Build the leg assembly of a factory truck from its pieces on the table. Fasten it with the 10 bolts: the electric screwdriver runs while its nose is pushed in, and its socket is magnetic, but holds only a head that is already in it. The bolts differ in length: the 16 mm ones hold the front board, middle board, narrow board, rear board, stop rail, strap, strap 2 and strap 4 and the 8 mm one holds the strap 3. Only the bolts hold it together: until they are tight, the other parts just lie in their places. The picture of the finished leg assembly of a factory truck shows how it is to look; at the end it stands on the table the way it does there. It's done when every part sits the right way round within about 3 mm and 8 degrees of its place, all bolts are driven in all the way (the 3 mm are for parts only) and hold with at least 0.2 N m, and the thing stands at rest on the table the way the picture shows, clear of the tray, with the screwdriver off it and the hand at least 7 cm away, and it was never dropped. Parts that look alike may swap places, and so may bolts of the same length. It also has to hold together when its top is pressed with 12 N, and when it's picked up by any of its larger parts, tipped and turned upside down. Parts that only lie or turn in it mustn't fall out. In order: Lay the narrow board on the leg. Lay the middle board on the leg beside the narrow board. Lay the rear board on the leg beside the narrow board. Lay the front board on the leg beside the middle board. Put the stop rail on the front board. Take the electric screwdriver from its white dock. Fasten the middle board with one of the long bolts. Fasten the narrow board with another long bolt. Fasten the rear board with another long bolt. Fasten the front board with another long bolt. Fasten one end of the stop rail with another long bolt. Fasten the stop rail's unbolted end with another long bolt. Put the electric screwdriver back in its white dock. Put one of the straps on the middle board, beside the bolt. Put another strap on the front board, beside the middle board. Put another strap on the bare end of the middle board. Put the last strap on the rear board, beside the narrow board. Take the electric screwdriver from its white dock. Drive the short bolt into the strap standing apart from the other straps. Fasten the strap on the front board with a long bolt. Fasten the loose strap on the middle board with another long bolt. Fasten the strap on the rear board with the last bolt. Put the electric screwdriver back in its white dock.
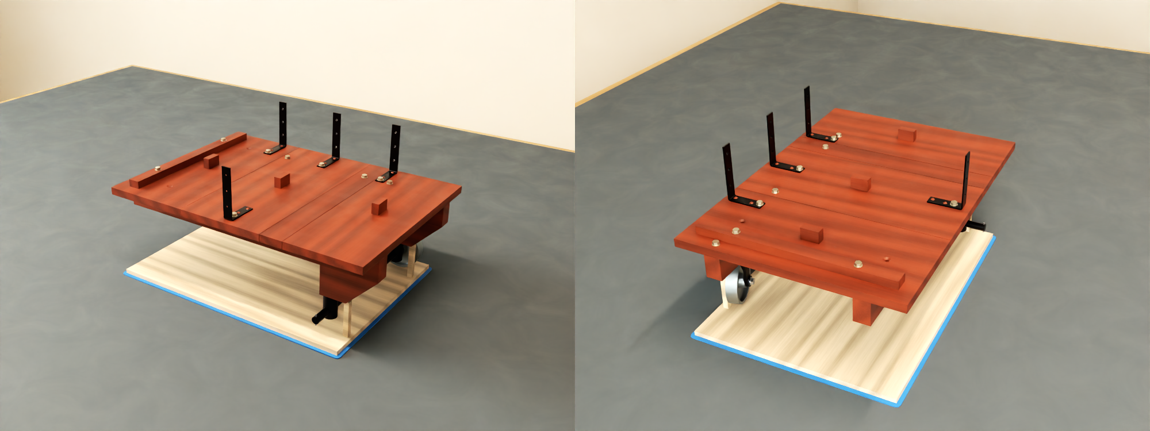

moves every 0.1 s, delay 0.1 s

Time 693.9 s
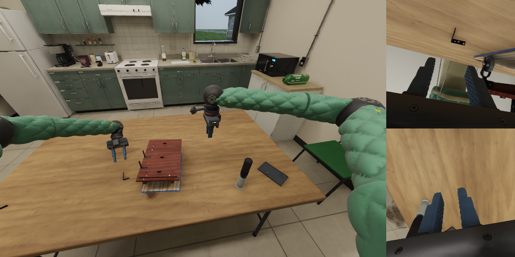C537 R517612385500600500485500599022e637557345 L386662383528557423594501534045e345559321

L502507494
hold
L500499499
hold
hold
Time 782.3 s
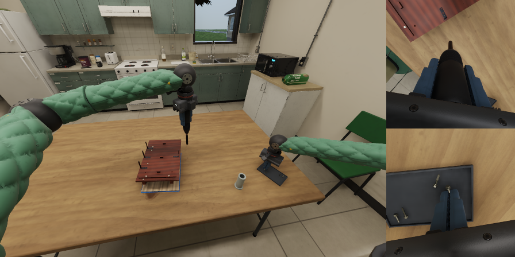C537 R609675381499600499430500572002e678566289 L490590383499600500566501576036e372555341

R485468498493500507500 L534500503
R471464498489500511500 L534507503
R457466499487500513500 L523512503
R447470500487500513500e484503534 L512512501
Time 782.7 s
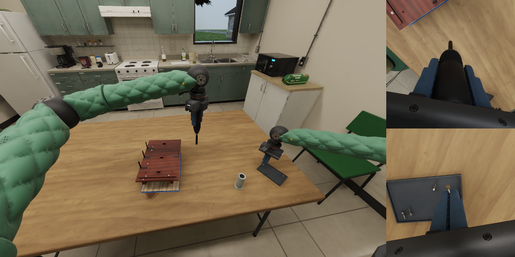C537 R598662381486598487431500572002e676565292 L502593385499600500566501575036e383556346

R442476500486500514500 L502508499
R441479501486500514500 L498503498
R442482500486500514500
R442484500487500514500
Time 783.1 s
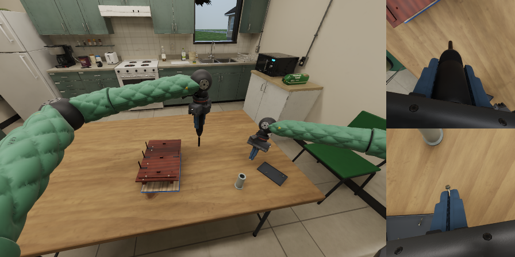C537 R575653382467589468430500572002e670568305 L503596385499600500566501576036e384557346

R442486500487500514500e474514538
R442488501487500514500
R443488502487501514500
R442488501486501514500
